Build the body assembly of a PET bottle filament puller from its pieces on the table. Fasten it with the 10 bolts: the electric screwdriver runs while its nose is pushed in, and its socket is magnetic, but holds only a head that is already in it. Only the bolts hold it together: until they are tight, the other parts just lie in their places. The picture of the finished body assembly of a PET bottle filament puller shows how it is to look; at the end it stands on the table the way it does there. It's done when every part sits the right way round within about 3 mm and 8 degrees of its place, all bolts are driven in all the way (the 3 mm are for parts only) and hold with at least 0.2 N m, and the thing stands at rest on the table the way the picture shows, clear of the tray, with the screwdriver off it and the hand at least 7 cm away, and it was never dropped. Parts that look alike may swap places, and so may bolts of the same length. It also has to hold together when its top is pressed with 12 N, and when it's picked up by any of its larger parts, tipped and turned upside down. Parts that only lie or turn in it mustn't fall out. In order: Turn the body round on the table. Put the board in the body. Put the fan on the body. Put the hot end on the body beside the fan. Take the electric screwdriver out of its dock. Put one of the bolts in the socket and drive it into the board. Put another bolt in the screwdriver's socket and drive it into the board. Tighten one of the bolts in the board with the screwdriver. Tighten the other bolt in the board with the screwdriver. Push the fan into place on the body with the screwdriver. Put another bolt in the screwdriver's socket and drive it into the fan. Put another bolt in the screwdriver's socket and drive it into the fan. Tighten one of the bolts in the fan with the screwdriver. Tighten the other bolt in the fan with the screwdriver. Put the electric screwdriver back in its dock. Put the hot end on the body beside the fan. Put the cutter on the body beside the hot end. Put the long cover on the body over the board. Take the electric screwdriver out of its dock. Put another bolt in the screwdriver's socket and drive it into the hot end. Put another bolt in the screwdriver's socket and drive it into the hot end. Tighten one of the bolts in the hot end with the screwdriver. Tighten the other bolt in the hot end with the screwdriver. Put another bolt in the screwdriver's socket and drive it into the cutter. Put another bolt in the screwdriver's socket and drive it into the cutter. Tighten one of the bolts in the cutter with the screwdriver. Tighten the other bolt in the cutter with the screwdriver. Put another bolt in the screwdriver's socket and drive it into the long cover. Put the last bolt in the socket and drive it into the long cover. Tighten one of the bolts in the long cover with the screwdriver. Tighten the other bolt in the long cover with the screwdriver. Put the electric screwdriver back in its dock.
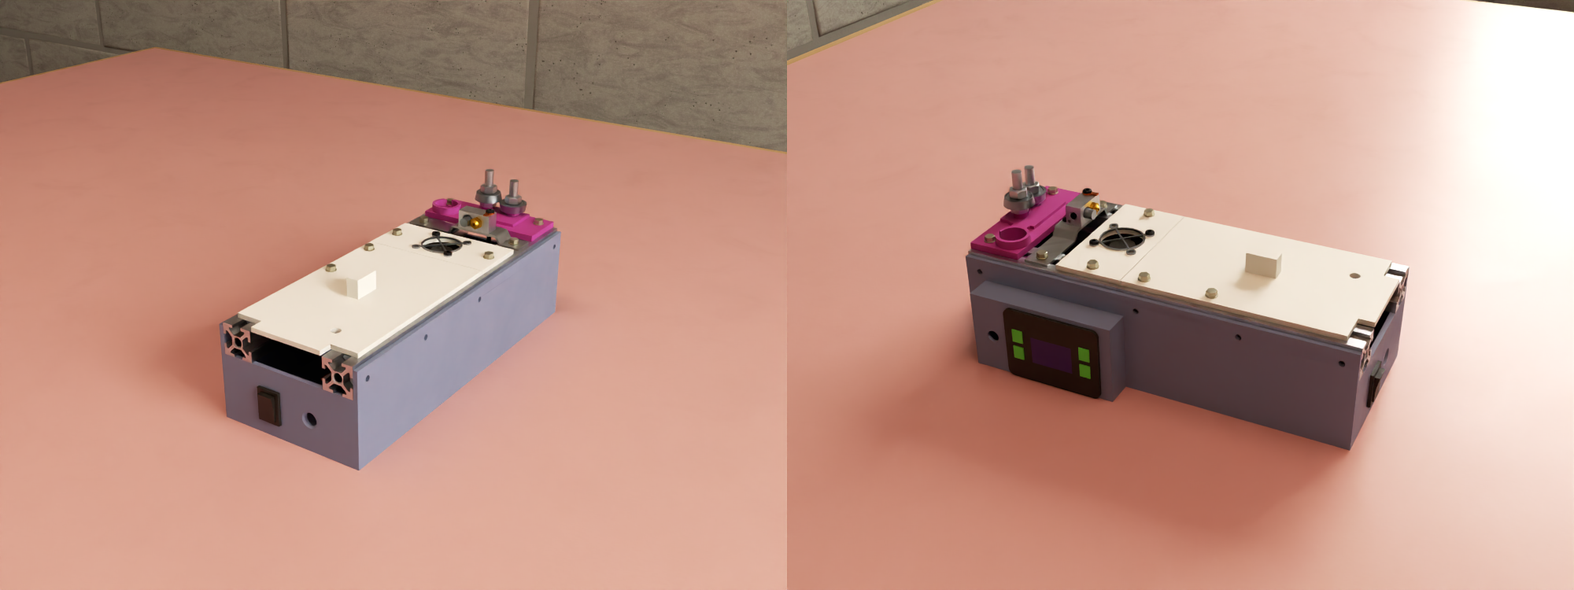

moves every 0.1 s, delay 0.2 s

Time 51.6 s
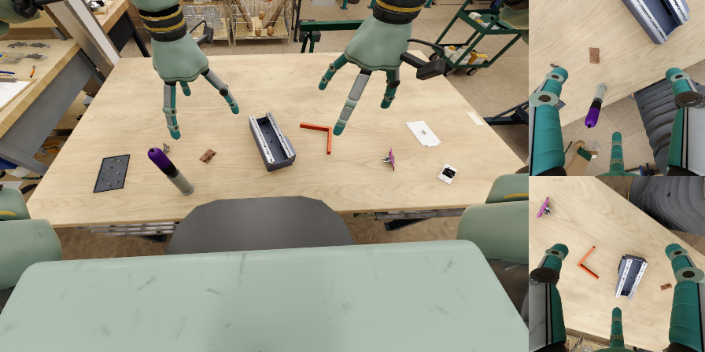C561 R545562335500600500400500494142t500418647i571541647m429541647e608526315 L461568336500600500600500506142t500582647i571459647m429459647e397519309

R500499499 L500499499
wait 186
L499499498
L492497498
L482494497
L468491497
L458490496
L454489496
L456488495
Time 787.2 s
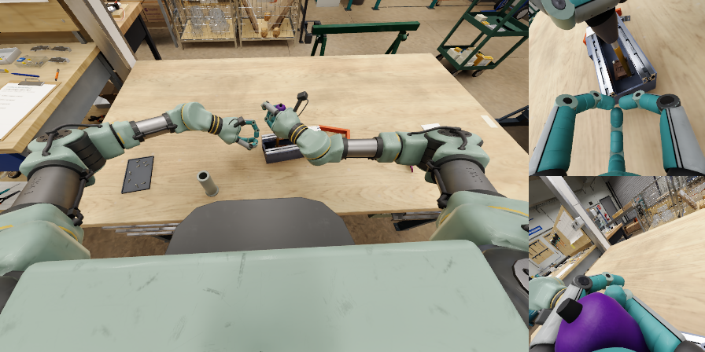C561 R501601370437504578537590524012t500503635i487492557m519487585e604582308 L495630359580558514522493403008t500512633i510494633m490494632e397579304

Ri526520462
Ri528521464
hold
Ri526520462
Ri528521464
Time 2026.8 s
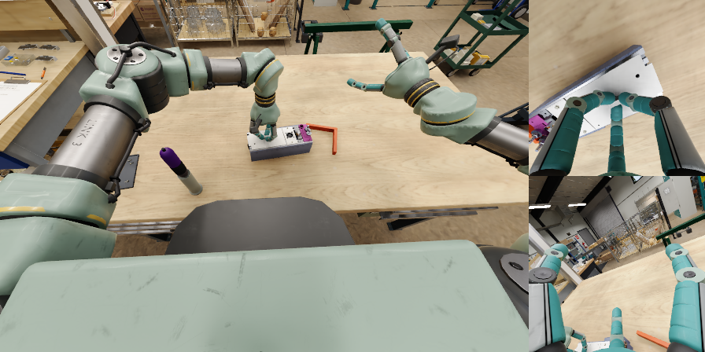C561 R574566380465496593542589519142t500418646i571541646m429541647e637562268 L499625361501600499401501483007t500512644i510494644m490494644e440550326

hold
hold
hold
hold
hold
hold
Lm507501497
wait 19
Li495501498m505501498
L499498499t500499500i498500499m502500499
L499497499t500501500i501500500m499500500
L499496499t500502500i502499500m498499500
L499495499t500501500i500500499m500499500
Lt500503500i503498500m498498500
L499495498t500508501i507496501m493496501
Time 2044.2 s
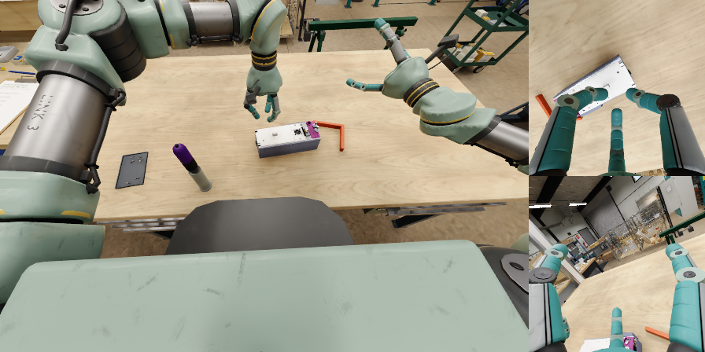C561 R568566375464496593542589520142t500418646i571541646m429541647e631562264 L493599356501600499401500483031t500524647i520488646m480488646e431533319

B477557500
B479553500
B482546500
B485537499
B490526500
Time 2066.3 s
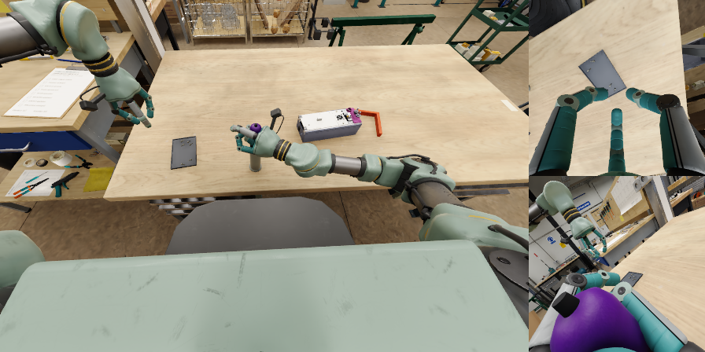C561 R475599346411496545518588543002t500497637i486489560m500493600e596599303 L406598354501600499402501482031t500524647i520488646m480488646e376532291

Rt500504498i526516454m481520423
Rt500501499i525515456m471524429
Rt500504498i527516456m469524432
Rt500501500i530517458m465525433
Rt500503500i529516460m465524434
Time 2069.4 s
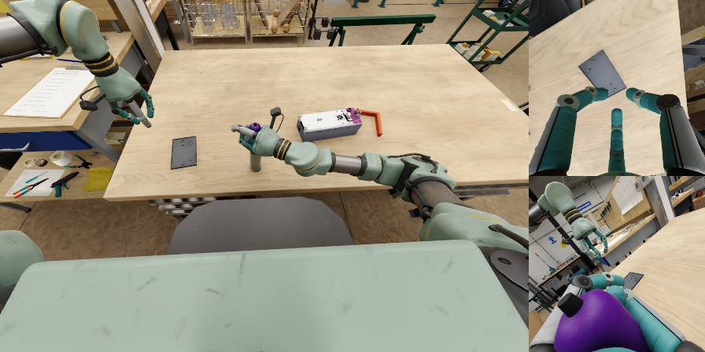C561 R475598346411496545518588543012t500503635i486492558m518488586e597598303 L406598354501600499402501482031t500524647i520488646m480488646e376531291

R503450497i530516460
R502442498i529516461
R501438499i531517462
R501441499i529516460
R501447499i528516461m459514435
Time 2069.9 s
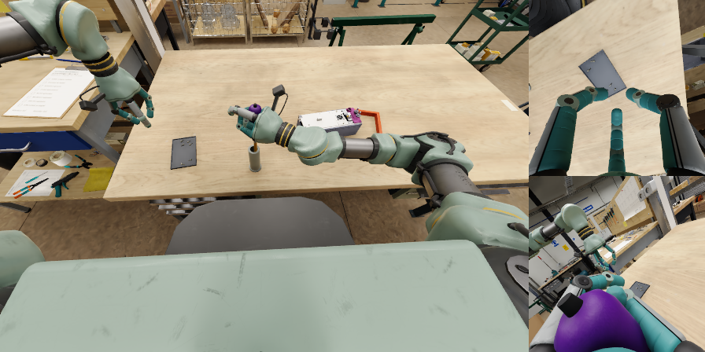C561 R476580345411494545517588544012t500503635i486492558m518488586e598583311 L406598354501600499402501482031t500524647i520488646m480488646e376531291

R501460499499500498500i531518462
R500472499i529517460
R501485500i528516461
R501492499i531518462
Ri530518462
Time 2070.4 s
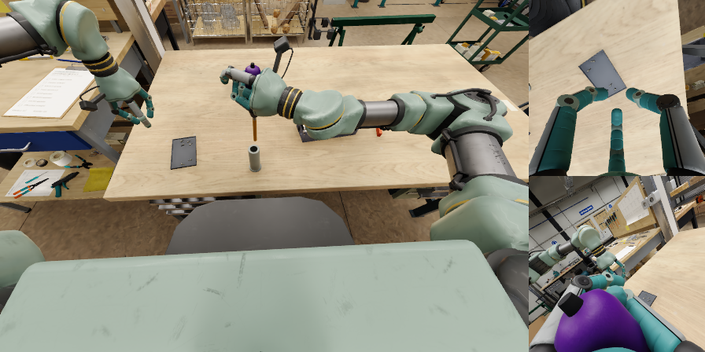C561 R476559345411497545518589543012t500503635i486492558m518488586e598562318 L406598354501600499402501482031t500524647i520488646m480488646e376532291

Ri529517462
hold
Ri531519462
Ri530519462
Ri529518463
hold
Ri529518460
Ri528518460
Ri527518461 B501497500
Ri530519462 B506489500
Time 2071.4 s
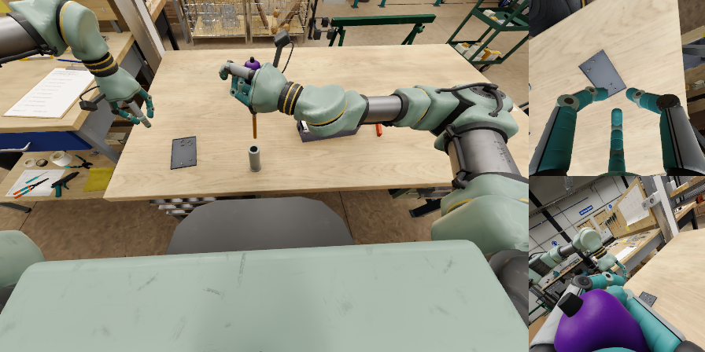C561 R476557345411496545518589543012t500503635i486492558m518488586e598561318 L406598354501600499402501482031t500524647i520488646m480488646e376532291

B513476500
Ri529519462 B519464500
Ri528519463 B524454500
Ri528519460 B527449499
B528447499
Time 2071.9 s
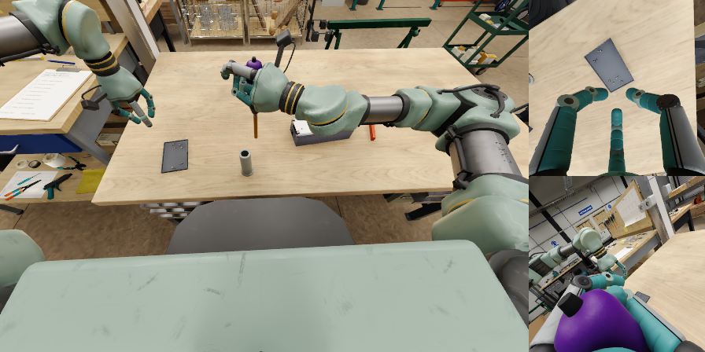C561 R478562351411497545518589543012t500503635i486492558m518488586e600566322 L408603360501600499402501483031t500524647i520488646m480488646e377536295

Ri527518461 B526450500
B522457500
Ri530520462 B517467500
Ri529520462 B511479500
Ri528519462 B505491500
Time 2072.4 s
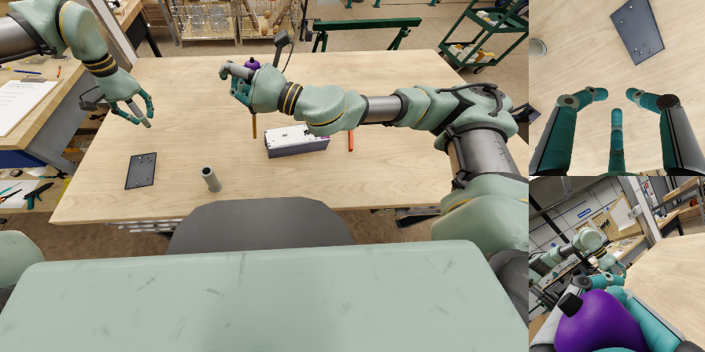C561 R479556346411496546518589542012t500503635i486492558m518488586e598560316 L409597355501600498401500483031t500524647i520488646m480488646e376530290

R495498497i528519463
Ri530520462
hold
Ri528519463
hold
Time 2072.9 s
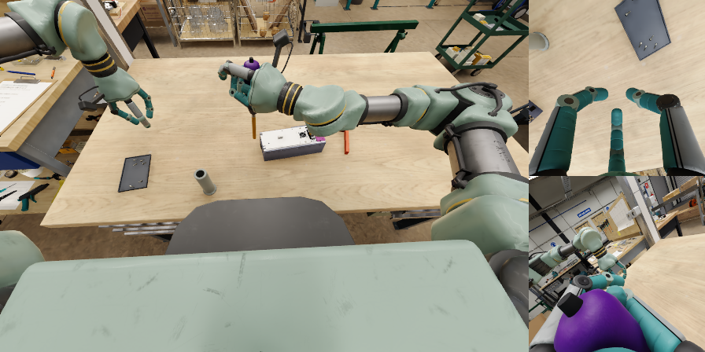C561 R474558342411497545518589543012t500503635i486492558m518488586e598561316 L405599352501600499402501482031t500524647i520488646m480488646e375532288

Ri528519460
hold
Ri527519461
Ri530521462
Ri529520462
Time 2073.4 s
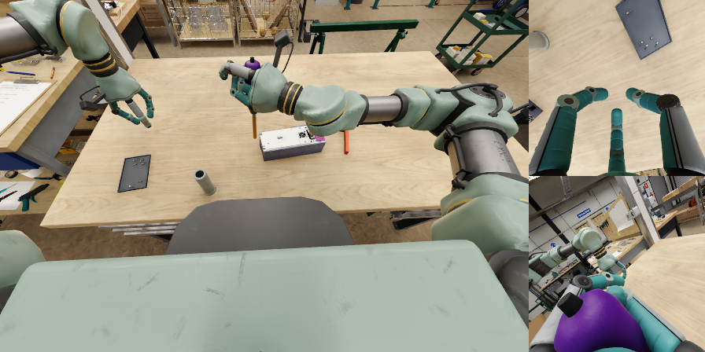C561 R477557346411496546518589542012t500503635i486492558m518488586e600561319 L407598355501600499401501483031t500524647i520488646m480488646e377531292

hold
Ri528520463
Ri528520460
Ri527520460
Ri527519461
Ri526519461
Ri529521462
hold
Ri528520463
hold
Ri529521463
hold
Ri528520463
hold
Ri527520460
hold
Ri526520461
Rt500502499i529521462
hold
Ri528520463
hold
Ri527520460
hold
Ri526520461
hold
Ri529521462
hold
Ri528520463
Ri527520463
Ri529521463
hold
Ri528521463
hold
Ri527521460
hold
Ri526520461
Ri529522462
Ri528521462
Ri528521463
Ri527520463
Ri527521460
hold
Ri526520461
hold
Ri529521462
Ri528521462
Ri527521463
hold
Ri529522463
Ri529521463
Ri528521463
hold
Ri527521460
hold
Ri526520461
Ri529522462
Ri528521462
Ri528521463
Ri527520463
Ri527521460
hold
Ri526520461
hold
Ri529521462
Rt500503499i528521462
Ri527521463
hold
Rt500502499i529522463
Ri529521463
Ri528521463
Rt500501499
Ri527521460
hold
Ri526520462
Ri529522462
Ri528521462
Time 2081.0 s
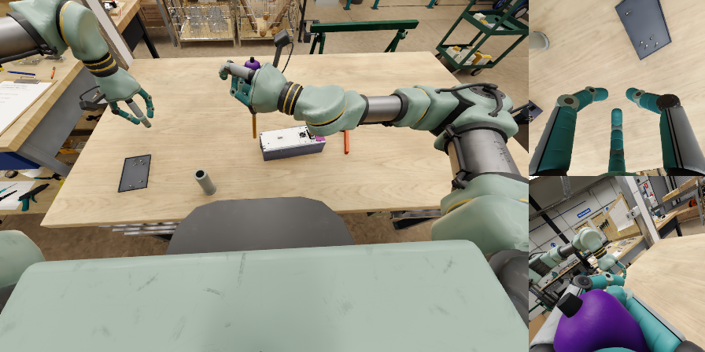C561 R475558343411496545518589543012t500503635i486492558m519488586e597561316 L405599352501600499402501483031t500524647i520488646m480488646e375532288

Ri528521463
Ri527520463
Ri527521460
hold
Ri526520461
hold
Ri529521462
Ri528521462
Ri527521463
hold
Ri529522463
Ri529521463
Ri528521463
hold
Ri527521461
Lt500502500i502499501m498499501
Ri526520462 Lt500513504i512493504m488493504
Ri529522462 Lt500534505i529483505m471483505
Ri528521462 Lt500545502i542476501m458476501
Ri528521463 Lt500541497i540477497m460477497
Ri527520463 Lt500527495i526485495m474485495
Ri527521460 Lt500515496i512493496
hold
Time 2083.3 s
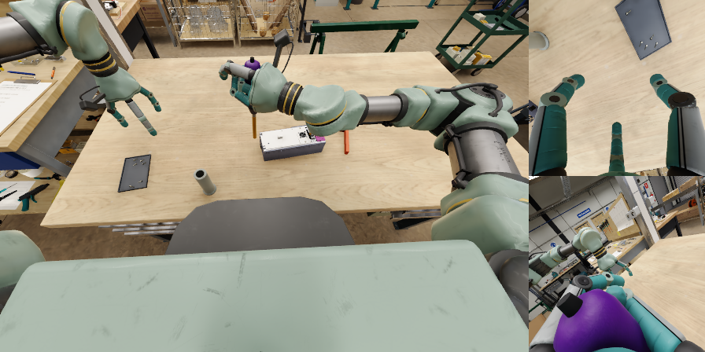C561 R475558343411496545518589543012t500503635i486492558m519488586e597561316 L405599352501600499402501483121t500568651i559466651m441466650e375532288

Ri526520461
Lt500499500
Ri529521462 Lt500499500
Ri528521462
Ri527521463
